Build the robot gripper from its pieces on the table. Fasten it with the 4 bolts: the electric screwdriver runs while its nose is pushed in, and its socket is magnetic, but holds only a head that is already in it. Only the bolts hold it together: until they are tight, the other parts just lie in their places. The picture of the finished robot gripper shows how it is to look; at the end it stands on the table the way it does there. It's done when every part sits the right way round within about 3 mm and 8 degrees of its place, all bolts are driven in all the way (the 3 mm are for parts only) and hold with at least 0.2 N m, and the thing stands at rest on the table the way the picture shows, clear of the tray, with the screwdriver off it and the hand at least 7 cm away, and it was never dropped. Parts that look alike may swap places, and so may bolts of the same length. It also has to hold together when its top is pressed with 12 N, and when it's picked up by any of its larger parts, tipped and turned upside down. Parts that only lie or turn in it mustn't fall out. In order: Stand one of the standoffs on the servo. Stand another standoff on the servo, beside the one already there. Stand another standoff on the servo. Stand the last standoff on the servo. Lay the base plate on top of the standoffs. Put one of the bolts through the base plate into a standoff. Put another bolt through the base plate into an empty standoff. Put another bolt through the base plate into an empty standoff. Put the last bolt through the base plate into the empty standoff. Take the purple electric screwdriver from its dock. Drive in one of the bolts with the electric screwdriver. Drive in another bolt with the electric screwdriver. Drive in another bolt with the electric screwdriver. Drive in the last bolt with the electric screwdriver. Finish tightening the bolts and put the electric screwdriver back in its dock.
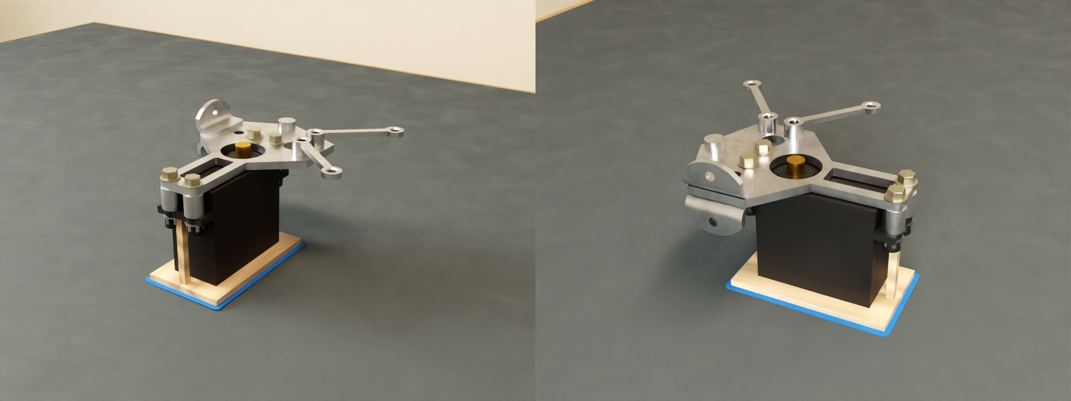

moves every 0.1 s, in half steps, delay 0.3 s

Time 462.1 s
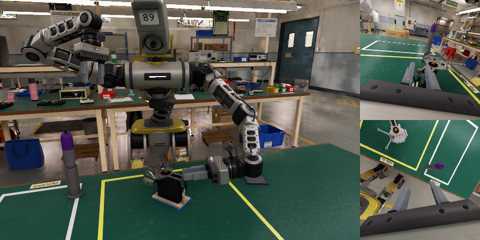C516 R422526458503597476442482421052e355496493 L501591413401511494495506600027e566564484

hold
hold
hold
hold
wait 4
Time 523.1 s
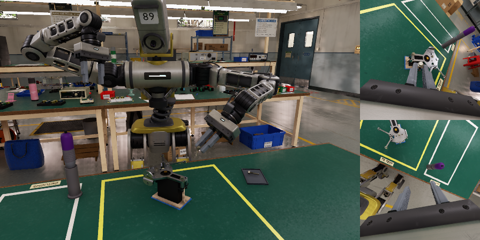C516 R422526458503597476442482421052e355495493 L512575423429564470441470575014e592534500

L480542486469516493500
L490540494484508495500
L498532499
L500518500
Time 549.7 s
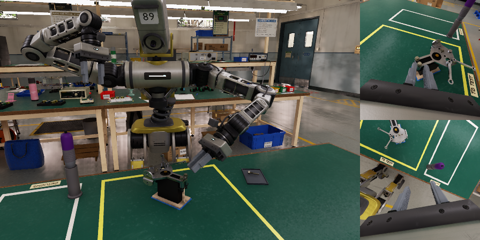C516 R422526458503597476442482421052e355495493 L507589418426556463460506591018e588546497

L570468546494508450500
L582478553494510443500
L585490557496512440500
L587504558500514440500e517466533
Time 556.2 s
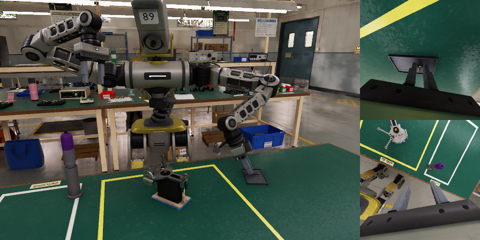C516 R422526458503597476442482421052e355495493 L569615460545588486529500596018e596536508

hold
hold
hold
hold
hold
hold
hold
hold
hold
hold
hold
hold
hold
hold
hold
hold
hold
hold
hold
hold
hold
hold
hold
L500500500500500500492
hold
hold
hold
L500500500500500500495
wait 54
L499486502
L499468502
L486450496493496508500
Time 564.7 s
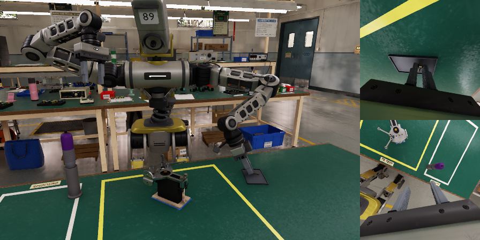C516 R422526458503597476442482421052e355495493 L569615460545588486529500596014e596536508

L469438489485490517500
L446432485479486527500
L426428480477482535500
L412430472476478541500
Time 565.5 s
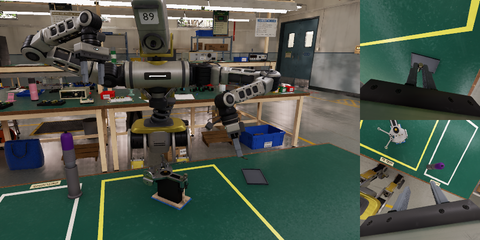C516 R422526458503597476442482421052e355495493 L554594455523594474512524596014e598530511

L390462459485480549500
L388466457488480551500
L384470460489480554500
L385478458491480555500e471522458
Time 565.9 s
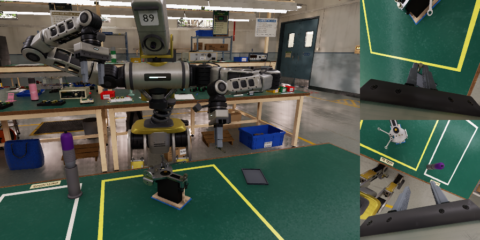C516 R422526458503597476442482421052e356496493 L531583447497592461485538591014e595529504

L390488459493480559500
L394502463497482561500
L400516469501484561500
L419530476501488554500e476570490
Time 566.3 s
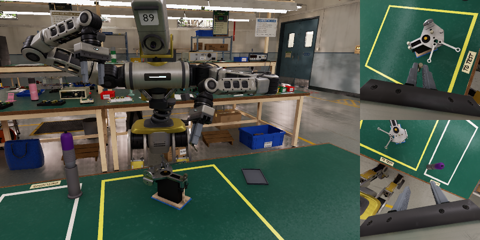C516 R422526458503597476442482421052e355495493 L507576438469582452457534584014e589533494

L445546484502492543500
L471548490502496524500
L491540495499498509500
L500528500
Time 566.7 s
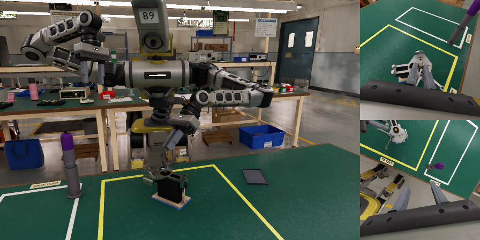C516 R422526458503597476442482421052e355496493 L485579432444563447438510578014e583545489

hold
hold
hold
hold
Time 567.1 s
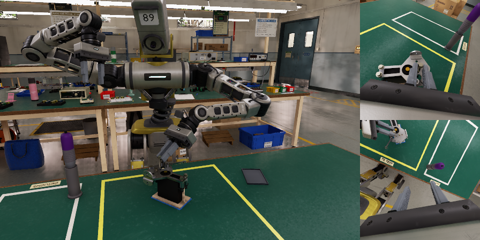C516 R422526458503597476442482421052e356496493 L482587430438557446436503577014e581553491

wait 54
L501502498
L501502498502498501500
L501502498
L499500497
hold
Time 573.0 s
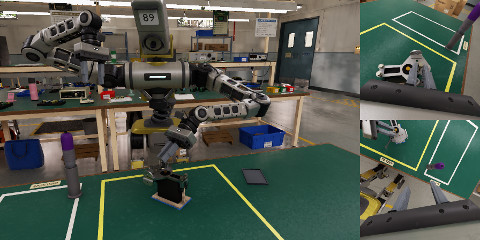C516 R422526458503597476442482421052e356496493 L482587430438557446436503576014e581553491

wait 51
L502500501
L502502501
L500504500
L500504500
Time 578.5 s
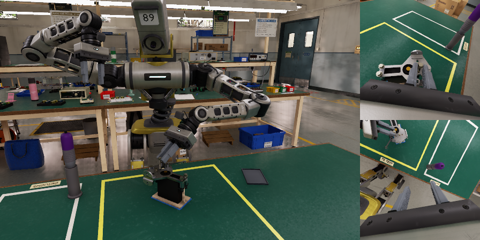C516 R422526458503597476442482421052e356496493 L482588430438557446435502576014e581554491

L499504502
L500506500
L500506500
L500506500
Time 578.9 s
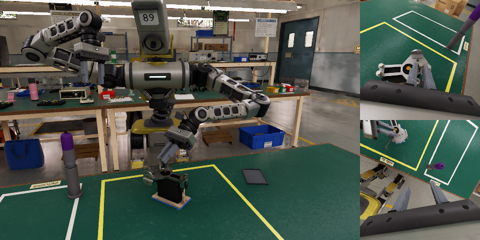C516 R422526458503597476442482421052e356496493 L482588430438557446435502576014e581554491

L502504501
L502504501
L500506500
L500506500
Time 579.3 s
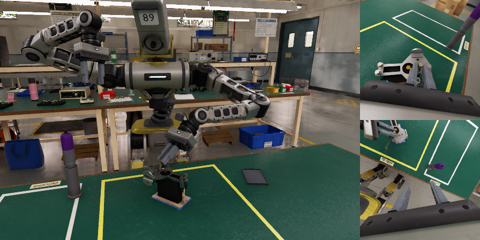C516 R422526458503597476442482421052e356496493 L482589430438557446435502576014e581555491

L500506500
L500508500
L500508500
L500506500
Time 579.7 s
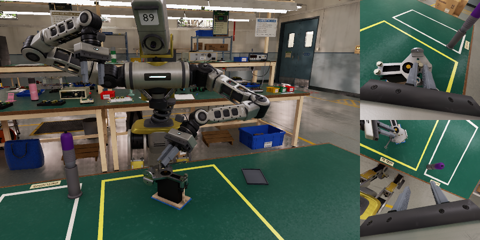C516 R422526458503597476442482421052e356496493 L482590430438557446435502576014e581555492

hold
hold
hold
hold
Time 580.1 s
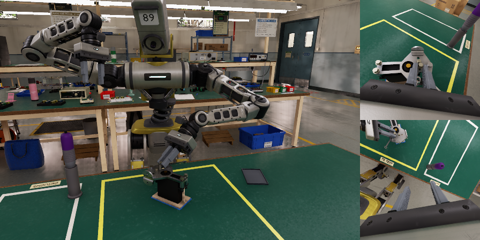C516 R422526458503597476442482421052e356496493 L482592430438557446435502576014e581556492

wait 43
L500500500500500500515
L500500500500500500504
hold
hold
hold
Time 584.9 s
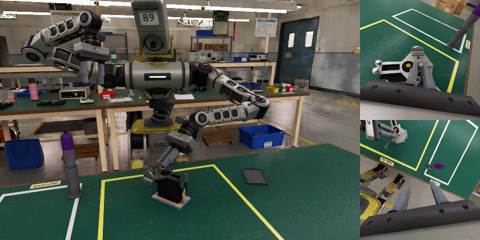C516 R422526458503597476442482421052e356496493 L482592430438557446435502576025e581556492

L504492505
L510482511
L513478513
L513482510
L509488505e510484503
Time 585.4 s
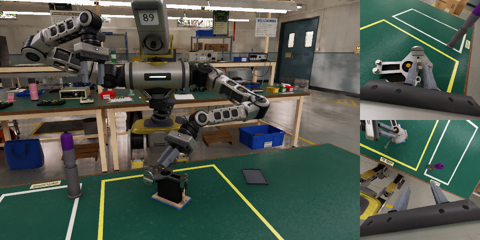C516 R422526458503597476442482421052e356496493 L482591430438557446435502576018e581556492

hold
hold
hold
hold
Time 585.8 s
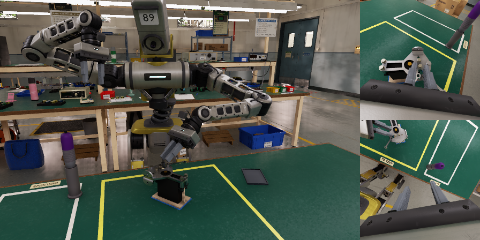C516 R422526458503597476442482421052e356496493 L485588432439557446435502576018e584553494

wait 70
R497504494500502500500 L501492503500500500503
R491514481503508499500 L505474508
R483526462506516497504 L515466495501492498491
R476536442510526494500 L528472468504476498500
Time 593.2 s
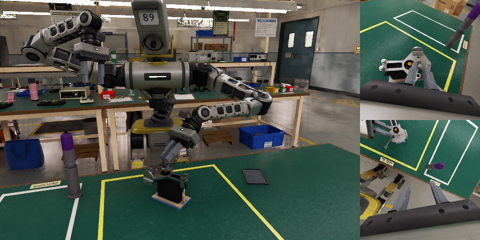C516 R422526458503597476442482421052e355496493 L485587432438557446435502576018e584552494

R471540427515534495500 L531492447508466498497
R469542419516542496500 L530522441508464498500
R470550417518548497500 L523540453505472499495e479522488
R465562421517550498500 L511542477
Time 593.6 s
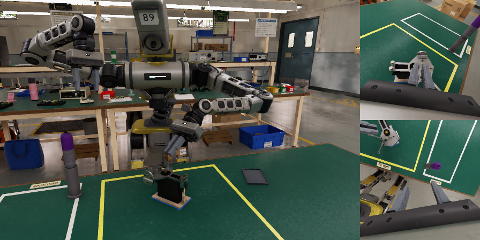C516 R418532449503598482430489429056e355499491 L489581429445559440427501568004e584550494

R467572434516548500500e515508470 L503532495500496500500
R475574453513538501500 L499518502
R488566470509526501500
R495554485
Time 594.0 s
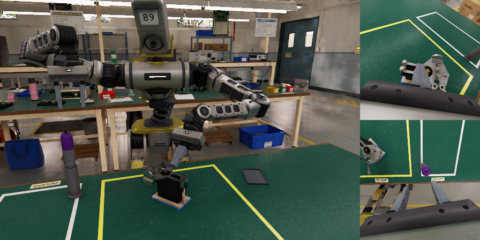C516 R411544432501600495410498457056e358501484 L493589421456562435417500556000e581554491

R500534496500504500500
R500514500
hold
R500500500
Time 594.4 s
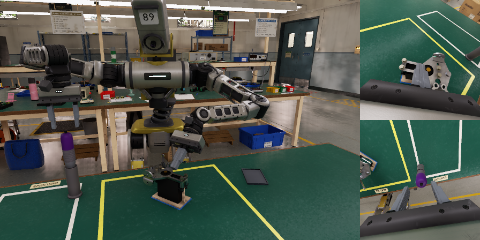C516 R408557426500600501404500472056e360504479 L493591421456561434417500555000e580555492

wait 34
L501502503
L501504503
L500508500
L498512499
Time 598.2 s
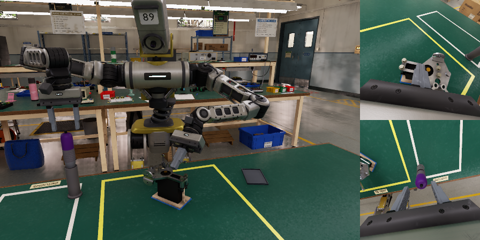C516 R408558426500600501404500472056e360505479 L493590421456561434417500555000e580555492

L497512501
L499510502498500499500
L500508500
L500506500
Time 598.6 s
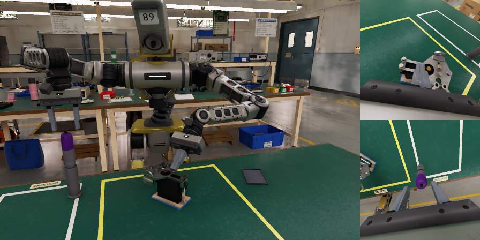C516 R408558426500600501404500472056e360505479 L493592421456561434417500555000e580556492

L500504500
L500504500
L500504500
L500506500
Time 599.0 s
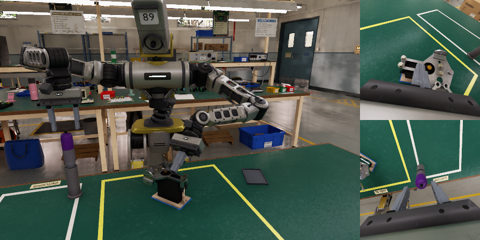C516 R408558426500600501404500472056e360505479 L493594421456561434417501555000e580557493

L500500500
hold
hold
hold
hold
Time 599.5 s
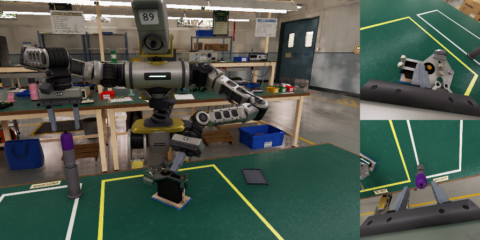C516 R408558426500600501404500472056e360505479 L493594421456561434417501555000e580558493

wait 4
L500504500
L500508500
L502514501
L502516501
L501518503
hold
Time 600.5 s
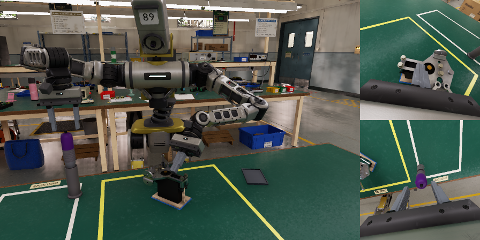C516 R408558426500600500404500472056e360505479 L492594421456560433417501556000e580558493

hold
hold
hold
hold
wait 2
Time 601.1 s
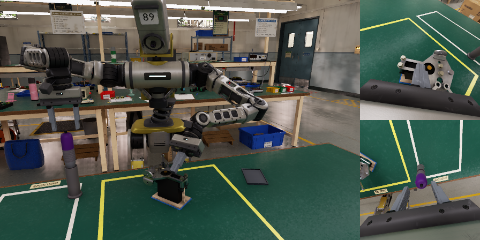C516 R408558426500600500404500472056e360505479 L492594421456559433417501556000e580558493

hold
hold
hold
Le481562533
hold
L502518504
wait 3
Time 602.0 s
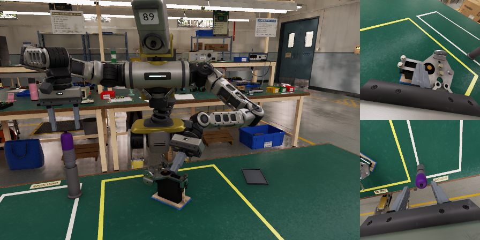C516 R408558426500600500404500472056e360505479 L492594421456559433417501555000e577566497

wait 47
R500506500
R500520500
R498536499
R495550497
R495558497
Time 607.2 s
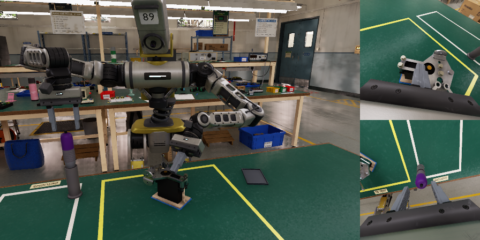C516 R408558426500600500404500472056e360505479 L492594421456559433417501556000e577566497

R497562498
R498558499
R498546499
R500530500
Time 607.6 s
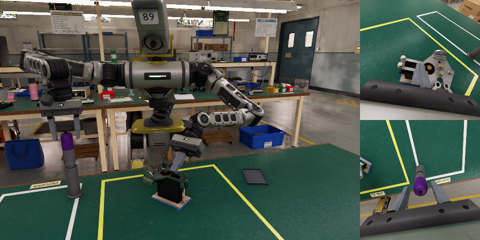C516 R408568426500600501404500472056e359508479 L492594421456559433417501556000e577566497

R500514500
hold
hold
hold
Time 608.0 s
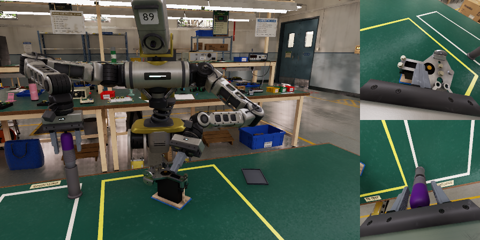C516 R407578426500600501404500472056e359512478 L492594421456559433417501556000e577566497

R501502498
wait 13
R501500498500500500460
R501500498500500500460
R499500497500500500490
R501500498500500500490
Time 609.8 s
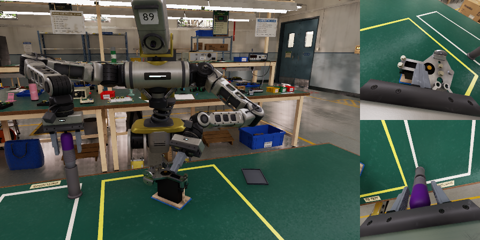C516 R407578426500600500404500472056e359512478 L492594421456559433417501556000e577566497

R500500500500500500490
hold
hold
hold
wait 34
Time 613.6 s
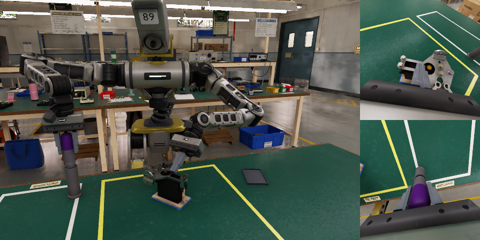C516 R407578426500600500404500472036e359512478 L492594421456559433417501556000e577566497

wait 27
R499492497
R498474496
R499450495
R501428494e503472506
R502420497
R501420498
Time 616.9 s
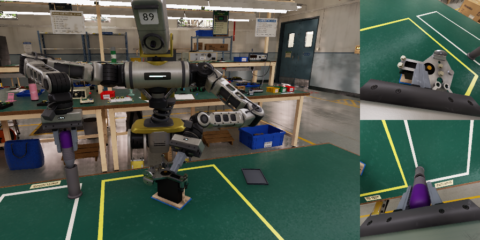C516 R407575426500600501404500472036e359511478 L492594421456559433417501556000e577566497

R501420498
R505420499
R523422497
R550426494e535458479
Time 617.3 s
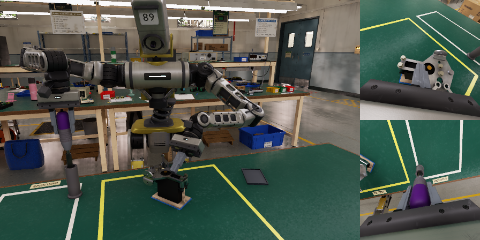C516 R407558426500600500404500472036e360506479 L492594421456559433417501556000e577566497

R575434491
R588442484
R597454481
R605466478e583464458
